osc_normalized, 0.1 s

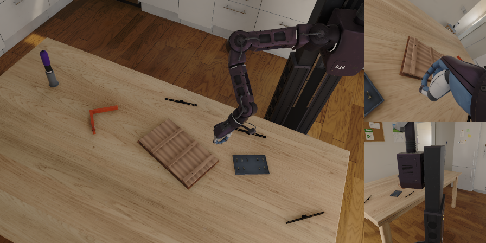R 359 -506 73, 0 0 -100, 36 -93 0, 0, tips 15 34 90, 16 44 91, 5 38 53, -9 36 47, -18 35 43. Base. Camera 1145 -715 1208, -62 3 -79, -2 100 6

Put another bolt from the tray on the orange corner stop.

[-0.001, -0.004, -0.002, 0.000, 0.000, 0.000, 1.00, 0.000, 0.000, 0.000, 0.000, 0.000, 0.000, 0.000, 0.000, 0.000, 0.000, 0.000, 0.000, 0.000, 0.000, 0.000, -0.027, -0.105, 0.000]
